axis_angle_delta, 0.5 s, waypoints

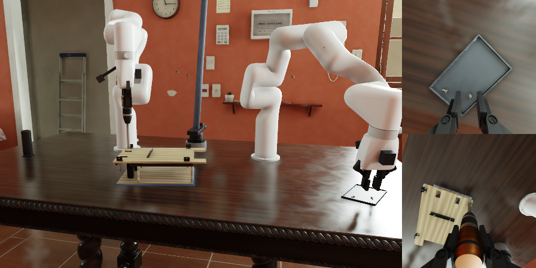R 353 -183 267, 1 0 -100, -84 -54 -1, 34. L 463 658 56, -16 -5 -99, -28 96 0, 26. Camera 1505 368 386, -96 -22 -19, -22 97 1

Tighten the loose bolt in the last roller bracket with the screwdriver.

right position: -0.2 0.1 2.0; rotation: -0.26 -0.96 -0.13 0.1; gripper: 2.4
